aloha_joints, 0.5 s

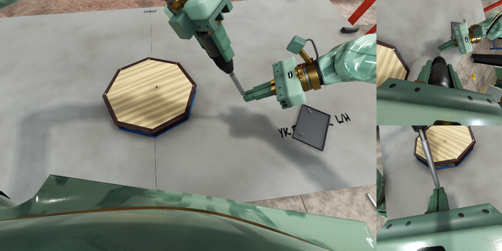R joints 106 59 -110 116 135 -44 136, 455 -123 127, 0 73 -68, 100 0 -1, 2. L joints 106 31 -80 110 -98 77 20, 456 -19 257, -1 -58 -82, -61 -64 46, 36. Torso joints 236. Base. Camera 172 8 487, 43 6 -90, 14 -99 0
[1.848, 0.534, -1.400, 1.920, -1.715, 1.339, 0.345, 0.33, 1.848, 1.022, -1.926, 2.021, 2.351, -0.774, 2.372, 0.01, 0.236, 0.000, 0.000, 0.000]

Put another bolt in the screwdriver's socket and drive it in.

[1.852, 0.531, -1.403, 1.916, -1.714, 1.345, 0.336, 0.13, 1.843, 1.019, -1.923, 2.018, 2.353, -0.770, 2.367, 0.00, 0.236, 0.000, 0.000, 0.000]
